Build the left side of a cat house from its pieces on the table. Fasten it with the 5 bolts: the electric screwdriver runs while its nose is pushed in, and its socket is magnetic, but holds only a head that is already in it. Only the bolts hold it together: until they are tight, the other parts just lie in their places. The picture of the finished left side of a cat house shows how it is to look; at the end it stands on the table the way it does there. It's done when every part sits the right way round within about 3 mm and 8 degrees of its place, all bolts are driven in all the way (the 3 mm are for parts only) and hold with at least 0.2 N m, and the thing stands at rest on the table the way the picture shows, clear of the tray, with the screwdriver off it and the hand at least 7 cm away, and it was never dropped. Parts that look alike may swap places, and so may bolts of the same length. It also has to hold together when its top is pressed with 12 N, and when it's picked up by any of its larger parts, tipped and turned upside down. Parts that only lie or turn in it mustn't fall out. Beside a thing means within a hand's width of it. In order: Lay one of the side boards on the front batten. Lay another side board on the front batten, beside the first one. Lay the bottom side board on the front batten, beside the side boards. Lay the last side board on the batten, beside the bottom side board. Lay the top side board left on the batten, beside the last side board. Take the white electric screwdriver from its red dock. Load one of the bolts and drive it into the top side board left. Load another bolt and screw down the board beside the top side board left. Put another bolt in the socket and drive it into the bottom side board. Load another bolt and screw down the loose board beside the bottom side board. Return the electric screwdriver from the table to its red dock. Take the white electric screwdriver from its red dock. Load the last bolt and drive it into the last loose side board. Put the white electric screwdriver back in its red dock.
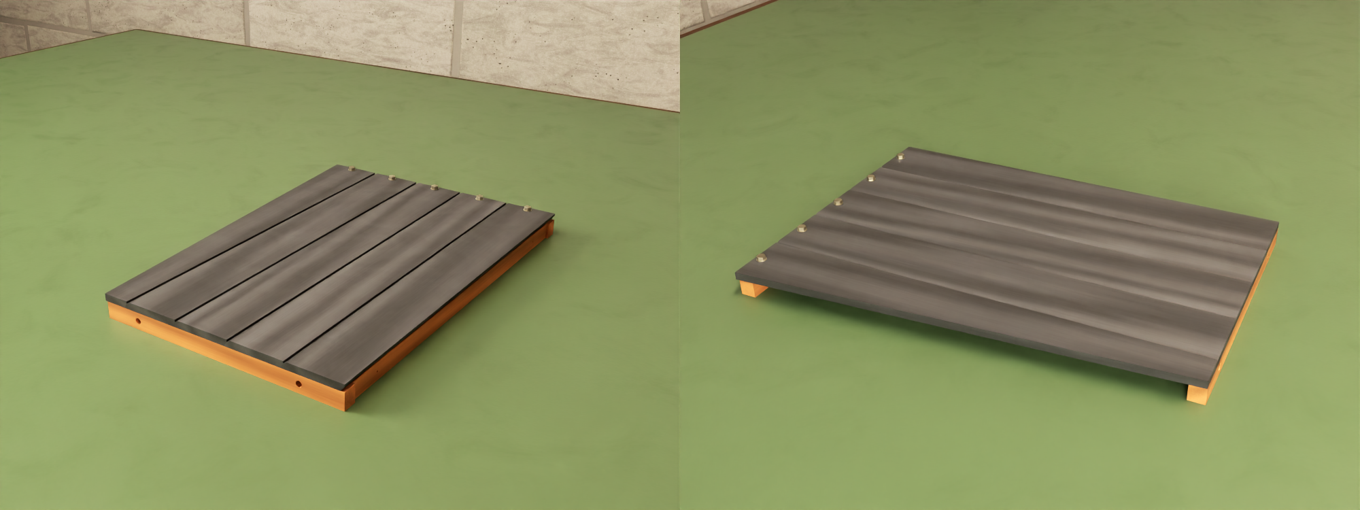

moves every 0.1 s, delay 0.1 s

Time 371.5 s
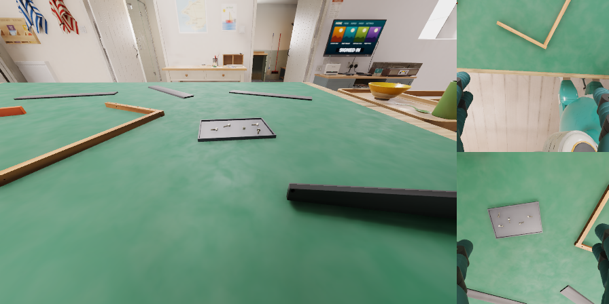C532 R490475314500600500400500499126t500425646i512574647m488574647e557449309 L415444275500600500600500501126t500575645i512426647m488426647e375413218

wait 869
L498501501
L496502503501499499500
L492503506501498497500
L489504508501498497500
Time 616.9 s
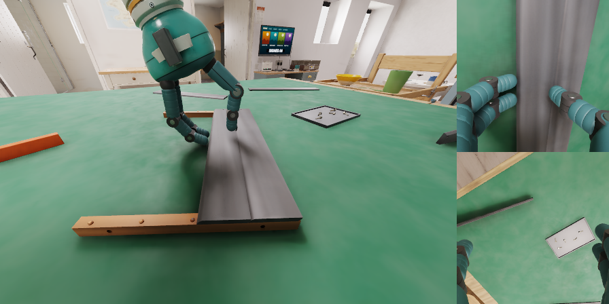C533 R596468313500600500400500499126t500425646i512574647m488574647e633440256 L496526308537593502593462503034t500526645i512475647m488475647e401465296

hold
hold
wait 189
R501501501500502500500t500507500i500494500m500494500 L499498500
R505504502500506500500t500512500i500488500m500488500 L497491500
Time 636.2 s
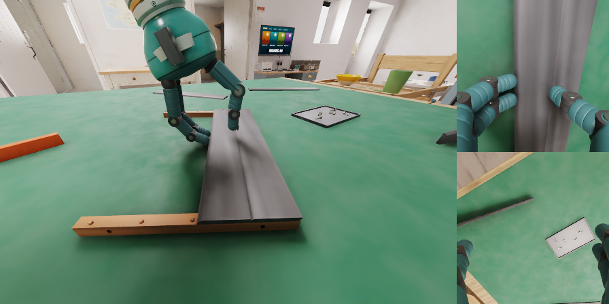C533 R596468313500600500400500500126t500427646i512572647m488572647e633440256 L496525308538593502593462503034t500526645i512475647m488475647e401465296

R510508503500512500500t500511500i500489500m500489500 L496481500
R514511505500519500500t500509499i500490499m500490499 L496470500
R518514508501524500500t500507500i500489500m500489500 L493464500499500501500e495477496
R522517510501528500500t500506500i500489500m500489500 L485465500499500502500
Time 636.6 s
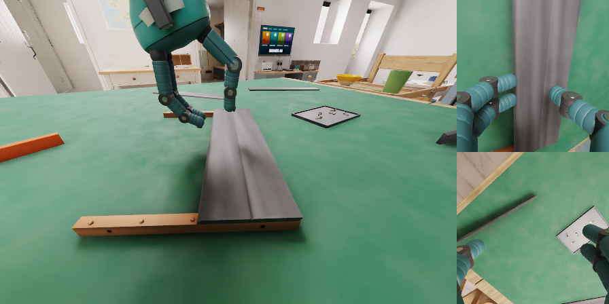C533 R602473316500600501403500526100t500440646i512557647m488557647e634440253 L494513308537593501593463503034t500526645i512475647m488475647e399458295

R525518511501531500500t500506500i500488500m500488500 L475469500500500503500
R526518511500531499500t500506500i500489500m500489500 L464476498500500504500
R526517511501531499500t500507500i500489500m500489500 L457479497500500505500
R524518511501532500500t500508500i500488500m500488500 L456481497499500506500
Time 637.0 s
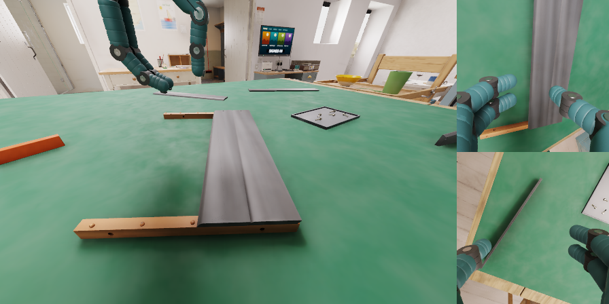C533 R613482321501600501426500567079t500448646i512544647m488544647e635441251 L479503307532595502595468503034t500526645i512475647m488475647e389451286

R525518510501532500500t500509500i500488500m500488500 L457482498499500506500
R526519511501531500500t500509500i500490500m500490500 L457482498499500505500
R526518512501531499500t500509500i500495500m500495500 L455481498500500505500e479485468
R526517512501531499500t500509500i500496500m500496500e499505505 L454481498500500506500
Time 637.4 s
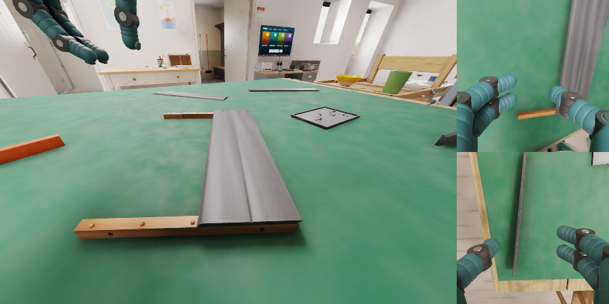C533 R624490325501600502465499594057t500458646i512532647m488532647e635444252 L460495306525597502597475504034t500526645i512475647m488475647e378444273

R526517511501531500500t500507500i500499500m500499500 L454480498499500506500
R526516511502532500500t500503499i500495499m500495499 L455480500499500506500
R526520511501532500500t500508498i500492498m500492498 L456482500499500506500
R525518511501531500500t500514497i500488497m500488497 L456482499500500506500
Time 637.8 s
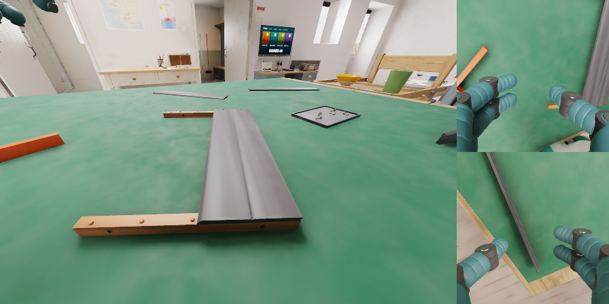C533 R636497330502600502513497599045t500466645i512527646m488527646e635445255 L440485305516599501599484504034t500526645i512475647m488475647e372440260

R524517510501531500500t500513497 L455482498500500506500
R524517509501531500500t500498501i500506501m500506501 L454482497499500506500
R523517509501529500500 L455481497499500506500
R521515508501526499500i500509502m500509502 L455481498500500506500
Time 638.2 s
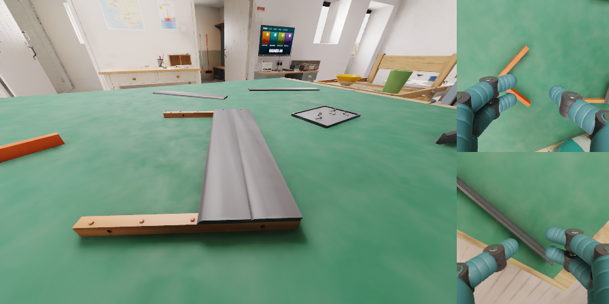C533 R646504335502600502555497583038t500471645i512526646m488526646e634449259 L420477304508600500600492504034t500526645i512475647m488475647e368437249

R517512506501521499500 L458483499500500505500
R512508503501514500500 L463485498500500505500
R507505502501509500500 L471488498500500504500
L479492499500500503500
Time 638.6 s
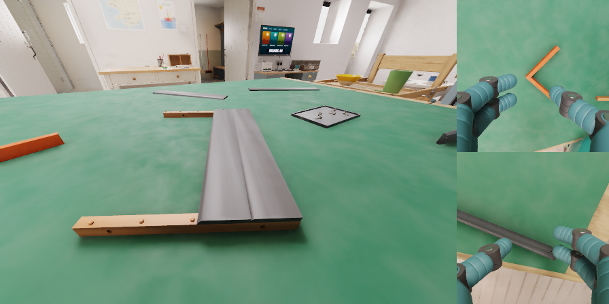C533 R652508336503600503574496567044t500469645i512530646m488530646e633452262 L404471303502600501600498504034t500526645i512475647m488475647e367436242

R501500501 L487496500
L494498500
R500500500 L499499500500500501500
hold
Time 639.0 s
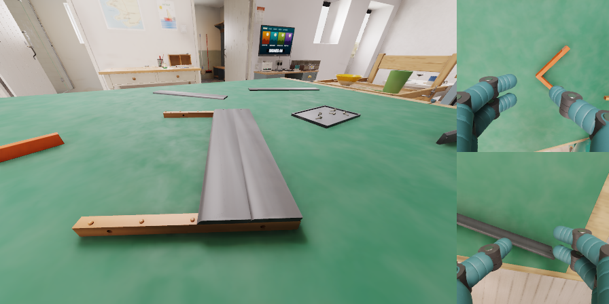C533 R652508337503600503574495567044t500469645i512530646m488530646e633452262 L400469303500600500600500504034t500526645i512475647m488475647e367436241

hold
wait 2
B500498504
B500494511
B500489518
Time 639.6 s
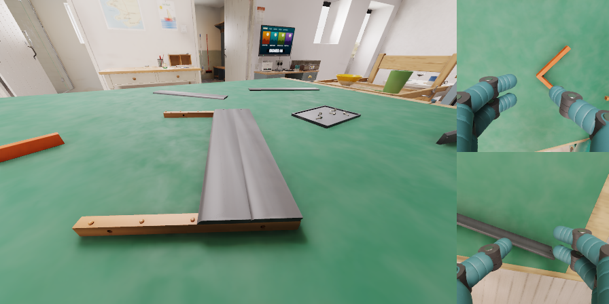C533 R651508338503600503574495568044t500469645i512530646m488530646e633452264 L400469302500600500600500504034t500526645i512475647m488475647e367436239

B501485524
B501481531
B501478537
B501475543
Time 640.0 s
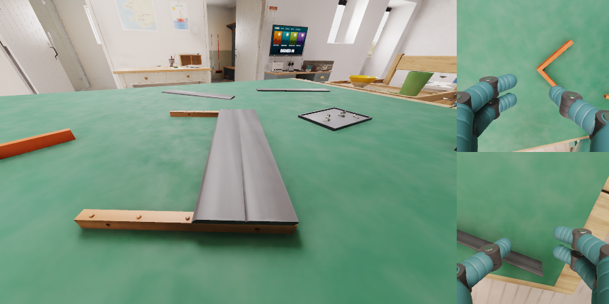C533 R651508341503600503572495569044t500469645i512530646m488530646e635452268 L401470299500600500600500507034t500526645i512475647m488475647e370436234

B502472548
B502469553
B502467556
B502465559
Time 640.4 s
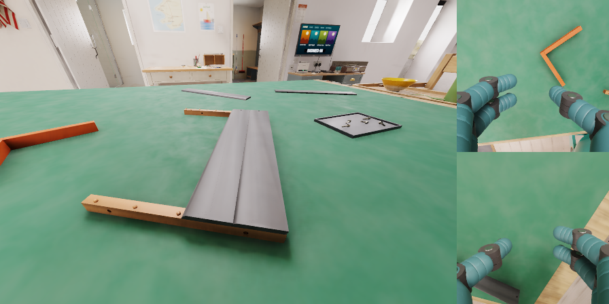C533 R650508341503600503571495570044t500469645i512530646m488530646e635452269 L400470298500600500600500508034t500526645i512475647m488475647e370436232

B502463562
B503462564
B503462565
B503462565
